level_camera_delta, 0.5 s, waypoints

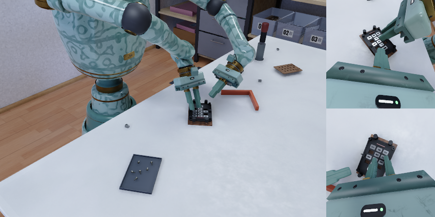R 123 643 985, 24 88 -42, -87 0 -50, 21. L 195 620 1034, -64 58 -50, -62 0 79, 0. Base. Camera 1446, 0 55 83, 100 0 0

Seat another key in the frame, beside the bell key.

R500507500500508502500 L500500500 B500500500
